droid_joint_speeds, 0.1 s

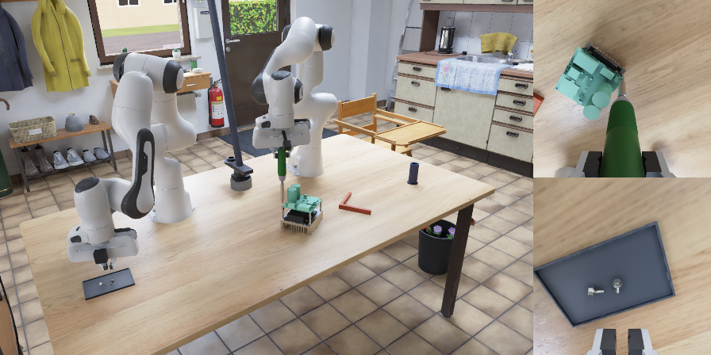R joints -8 19 -34 143 30 25 -42, 374 -696 78, 0 2 -100, 46 89 2, 9. L joints 23 2 27 121 -1 57 26, 411 -59 301, 0 0 -100, -42 -91 0, 30. Camera 1549 -870 845, -76 50 -41, 56 83 -3

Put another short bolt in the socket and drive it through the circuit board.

[-0.18, 0.21, 0.22, -0.07, 0.22, -0.14, -0.21, 0.88, 0.00, 0.00, 0.00, 0.00, 0.00, 0.00, 0.00, 1.00]
